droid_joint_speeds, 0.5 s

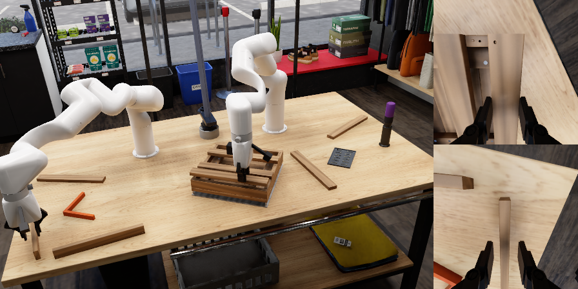R joints -18 59 -40 64 36 69 -67, 582 -767 74, 1 0 -100, 19 -98 0, 35. L joints 58 38 -32 87 21 62 77, 575 -6 129, 0 1 -100, 83 -56 0, 37. Camera 1753 -376 946, -85 20 -49, 26 96 -6

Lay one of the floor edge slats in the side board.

[0.00, 0.00, 0.00, 0.00, 0.00, 0.00, 0.00, 0.61, -0.01, 0.02, 0.01, 0.02, 0.01, -0.04, -0.01, 0.98]
